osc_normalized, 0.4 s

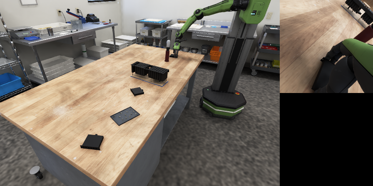R 172 -653 16, 0 -1 -100, 99 -10 0, 66, tips 15 7 125, 24 89 126, 6 88 125, -10 42 56. Base. Camera 1932 -581 606, -81 -23 -54, -27 96 0

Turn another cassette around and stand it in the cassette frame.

[0.000, -0.001, 0.065, 0.031, 0.008, 0.072, -0.08, -0.006, -0.005, 0.000, 0.000, 0.000, 0.000, 0.000, 0.000, 0.000, 0.000, 0.000, 0.000, 0.000, 0.000, 0.000]
